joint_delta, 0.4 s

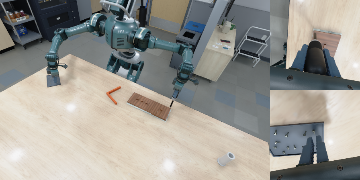R joints 71 44 -79 85 -113 83 -114, 550 -272 796, 16 -8 -98, 44 90 0, 8. L joints 88 104 -80 94 -89 98 -101, 282 608 938, 0 1 -100, 100 -1 0, 33. Torso joints 322. Base. Camera 1007 639 1612, -64 -29 -71, -49 87 9

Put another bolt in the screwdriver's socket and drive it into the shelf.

R486494494488490481499501 L495502493504501488502468 B500500500
